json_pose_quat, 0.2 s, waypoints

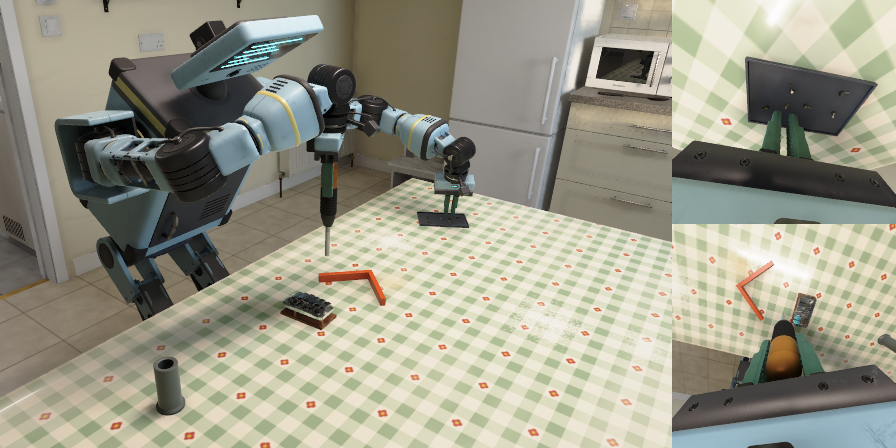R 493 -20 1036, 0 0 -100, 50 -87 0, 34. L 508 590 789, -13 22 -97, -87 -50 0, 9. Base. Camera 1109 -866 1429, -52 74 -41, 81 59 3
{"right": {"position": [0.493, -0.020, 1.036], "rotation": [0.001, 0.966, 0.257, -0.001], "gripper": 0.034}, "left": {"position": [0.508, 0.590, 0.789], "rotation": [0.064, -0.859, 0.495, 0.111], "gripper": 0.009}, "base": [0.000, 0.000, 0.000]}

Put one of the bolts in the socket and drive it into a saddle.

{"right": {"position": [0.493, -0.020, 1.037], "gripper": 0.000}, "left": {"position": [0.509, 0.589, 0.785], "rotation": [0.065, -0.859, 0.496, 0.110], "gripper": 0.010}}
